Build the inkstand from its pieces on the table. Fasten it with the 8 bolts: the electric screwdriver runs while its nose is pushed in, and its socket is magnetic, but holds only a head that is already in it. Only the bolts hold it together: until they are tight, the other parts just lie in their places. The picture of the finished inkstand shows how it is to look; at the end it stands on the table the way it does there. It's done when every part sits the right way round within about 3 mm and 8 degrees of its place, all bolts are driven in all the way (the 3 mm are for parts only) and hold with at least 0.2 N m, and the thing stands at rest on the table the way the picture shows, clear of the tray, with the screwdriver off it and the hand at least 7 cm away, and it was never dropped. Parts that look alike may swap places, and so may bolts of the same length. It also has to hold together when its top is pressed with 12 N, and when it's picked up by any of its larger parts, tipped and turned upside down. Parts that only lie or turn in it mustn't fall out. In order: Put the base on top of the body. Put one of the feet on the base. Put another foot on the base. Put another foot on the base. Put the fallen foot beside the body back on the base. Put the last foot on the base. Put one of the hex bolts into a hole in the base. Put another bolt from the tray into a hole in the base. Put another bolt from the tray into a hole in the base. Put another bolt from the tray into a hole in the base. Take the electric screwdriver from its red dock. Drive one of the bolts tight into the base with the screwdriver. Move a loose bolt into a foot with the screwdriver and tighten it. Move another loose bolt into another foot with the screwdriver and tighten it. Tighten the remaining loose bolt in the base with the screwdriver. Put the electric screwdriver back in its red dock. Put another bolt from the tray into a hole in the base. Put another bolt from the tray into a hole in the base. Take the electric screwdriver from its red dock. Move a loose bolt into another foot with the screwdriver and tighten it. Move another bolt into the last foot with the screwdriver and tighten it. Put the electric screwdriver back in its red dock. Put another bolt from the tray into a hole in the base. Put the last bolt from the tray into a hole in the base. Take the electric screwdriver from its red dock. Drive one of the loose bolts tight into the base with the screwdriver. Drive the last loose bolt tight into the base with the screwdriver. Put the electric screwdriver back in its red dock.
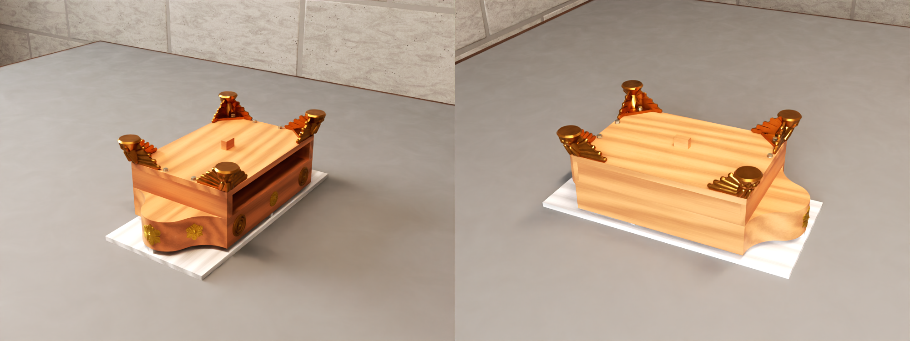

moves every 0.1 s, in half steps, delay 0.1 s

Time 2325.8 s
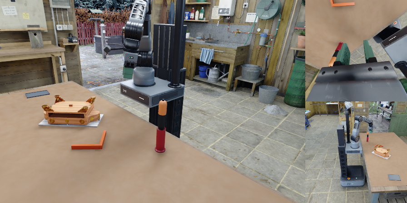C523 R476564471486599499478498598040e486487549

R585510421502488489500
R588512420502488489505
R585512421499488490500
R583512424499490490504
R571518436501490491500
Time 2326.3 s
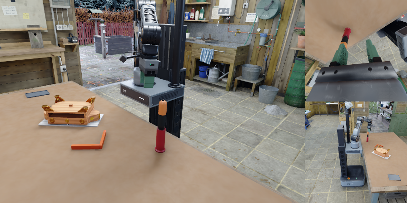C523 R498567450494600500468498595055e492497531

R558524451501492494500
R538528467499494495500
R523526481
R510520492499498497500
R504514498
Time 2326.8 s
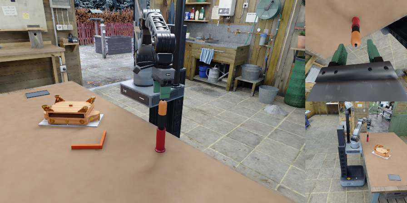C523 R510573441499600500463499593055e496504522

hold
hold
R500500500
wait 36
R500502500500500500503
R502508501
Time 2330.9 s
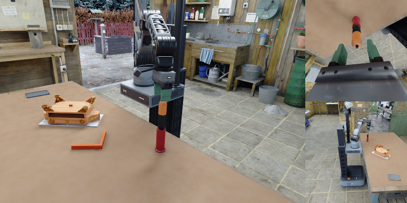C523 R510574441499600500463499593055e496504522

R503518502499500502492
R506528506
R507534504499500502485
R507540504
R504542500499500502484
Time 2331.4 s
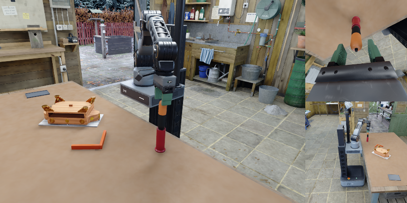C523 R511581441498600500463499593056e497505521

R502544501
R500538500
R498528499
R497516501
hold
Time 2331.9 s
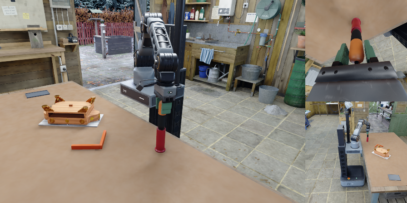C523 R512590442497600500463499593042e498508519

R500500500
hold
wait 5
R500502500
hold
R500504500
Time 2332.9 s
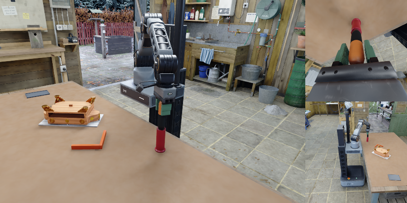C523 R512591441498600500463499593042e498508519

R499504502
hold
hold
R500500500
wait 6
R500500500498500499478
hold
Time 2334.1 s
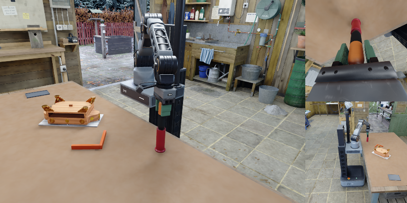C523 R512591442498600500463499593042e498508519

hold
hold
hold
hold
hold
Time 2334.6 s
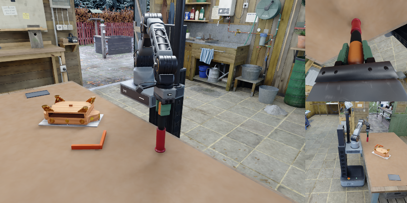C523 R512591442498600499463500593033e498508519

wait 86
R499494497
R501486498
R501470498500500500500
R500452500
R500432500
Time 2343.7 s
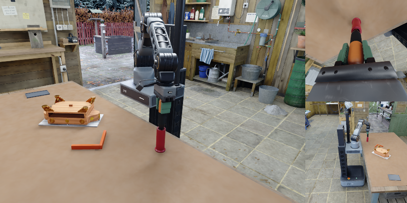C523 R512586441498600499463500593033e497506520

R500418500501500498500
R500410500
R497408501501502498500
R489414507501504498500
R476428516500508500500
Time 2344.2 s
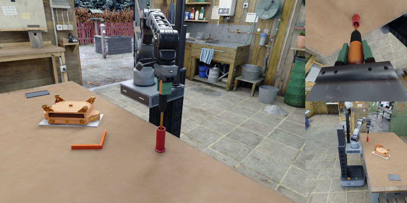C523 R511564442499600500464499593033e496502524

R456448527500512500500
R439466536500518500500
R421484546501524498500
R409496555500528500500
R401502560500530500500
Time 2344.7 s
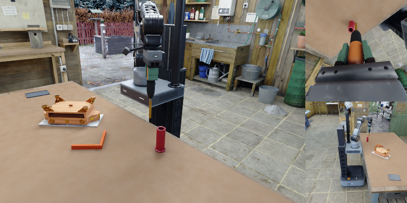C523 R494557452500600500481500598033e489493535

R401504560502530501500
R404504559502530501500
R402506558500532500500
R401506560500530500500
R402506558502530501500
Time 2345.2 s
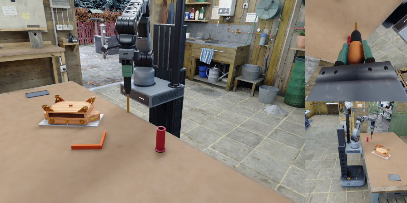C523 R468559467500600500509500600033e482487548

R402506558502530501500
R401506560500530500500
R400504561499530502500
R400504561501530503500
R401504560502532501500
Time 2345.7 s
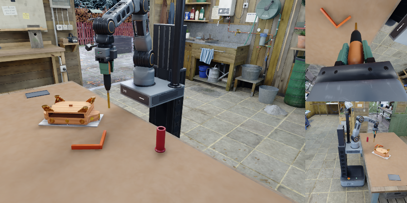C523 R443561482500600500535500594033e477485556

R401504560502532501500
R405506557500530500500
R411508554500526500500
R424512545502522501500
R440514534502518501500
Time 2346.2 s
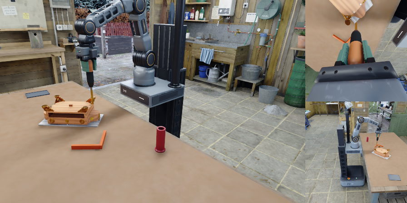C523 R420563497501600501557499582033e471486558

R461516523500512500500
R478518513499506502500
R492516505
R497510501
hold
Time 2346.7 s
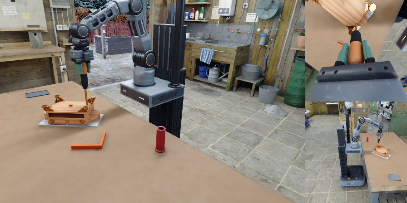C523 R414568500500600501562500578033e469487557

hold
hold
hold
R500498500
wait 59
R503502499
R504504498
R507506497
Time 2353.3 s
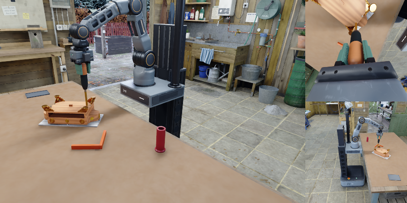C523 R415568500500600501562500578033e469487557

hold
R502502501
hold
R500502500
hold
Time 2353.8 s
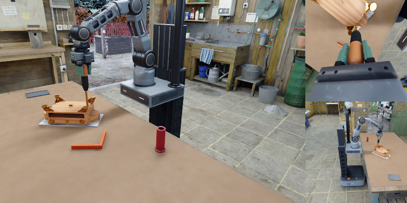C523 R415569499500600500562500579033e469487557

hold
hold
hold
hold
hold
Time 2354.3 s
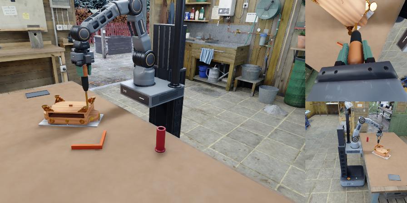C523 R415570499500600501562500579033e468487556

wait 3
R500502500
R500508500
R500512500
hold
R500506500
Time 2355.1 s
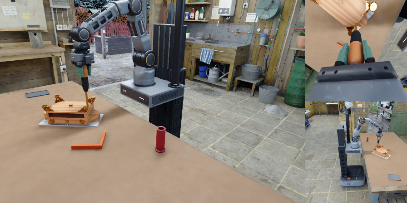C523 R415571499500600501562500579033e468487556

R500508500
hold
hold
R500508500
hold
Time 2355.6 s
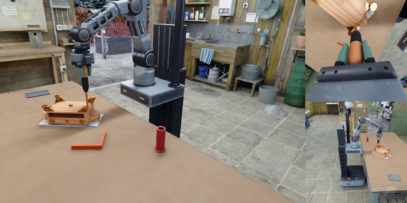C523 R415571499500600501562500579033e468487556

R500508500
R500508500
hold
R500508500
hold
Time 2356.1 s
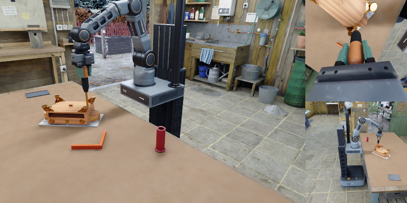C523 R415571499500600501562500579033e468487556

R500510500
hold
hold
hold
hold
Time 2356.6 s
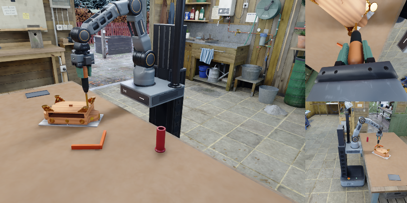C523 R415572499500600501562500579033e468487556

hold
R500508500
R500510500
hold
hold
